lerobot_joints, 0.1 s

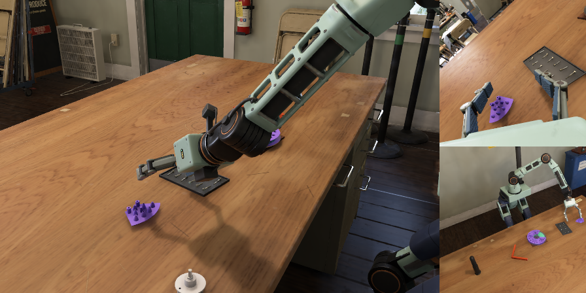R joints -63 56 -28 96 -71 29 -30, 623 282 71, 76 -27 -59, -47 -85 -22, 108. Torso joints 305. Base. Camera 156 946 509, 41 -81 -42, -89 -46 1
{"j1.pos": -63.4, "j2.pos": 56.3, "j3.pos": -27.8, "j4.pos": 95.6, "j5.pos": -71.0, "j6.pos": 28.8, "j7.pos": -29.6, "grip.pos": 78, "t1.pos": 305.0, "forward.pos": 0.0, "left.pos": 0.0, "turn_left.pos": 0.0}

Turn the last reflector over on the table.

{"j1.pos": -69.2, "j2.pos": 58.7, "j3.pos": -33.0, "j4.pos": 96.6, "j5.pos": -80.7, "j6.pos": 23.2, "j7.pos": -28.3, "grip.pos": 78, "t1.pos": 304.9, "forward.pos": 0.0, "left.pos": 0.2, "turn_left.pos": 0.0}
